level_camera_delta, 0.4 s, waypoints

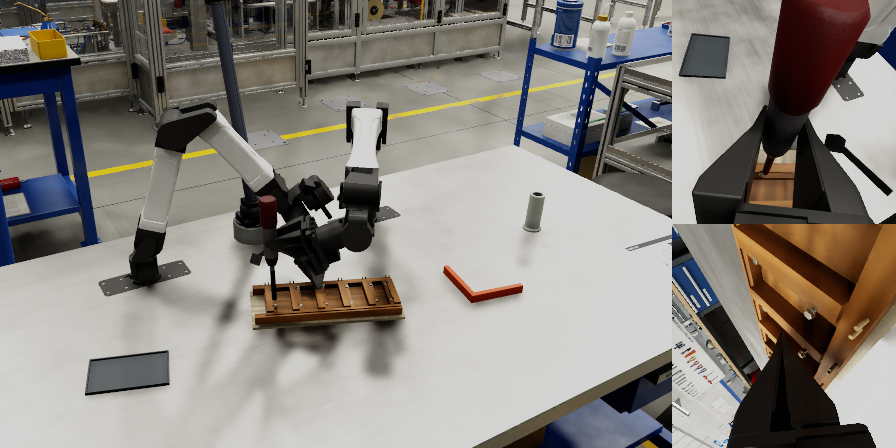R -21 827 1256, 54 58 -62, -25 81 54, 0. L -112 684 1197, -92 40 -4, -4 1 100, 29. Camera 873, 1 48 88, 100 -2 0

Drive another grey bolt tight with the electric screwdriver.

R500500500500500500501 L503508497500501502490
